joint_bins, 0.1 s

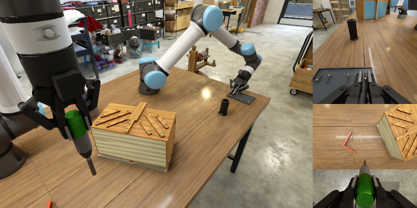R joints 6 3 80 83 90 6, 554 -232 395, 1 0 -100, 0 100 0, 31. L joints -59 46 78 70 67 15, 516 740 27, -5 -85 -53, -100 5 0, 10. Camera 854 -306 619, -58 58 -57, 72 70 -3

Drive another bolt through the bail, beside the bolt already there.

128 128 128 128 128 128 63 128 128 128 128 128 128 30
